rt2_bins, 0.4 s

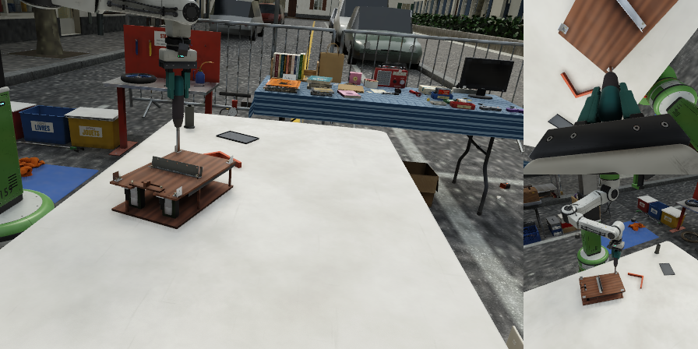R 675 -135 1017, 0 0 -100, -80 -60 0, 33. Base. Camera 1051 -1332 1266, -9 93 -36, 99 13 7

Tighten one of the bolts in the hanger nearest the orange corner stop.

0 128 128 133 128 128 128 255 128 128 128
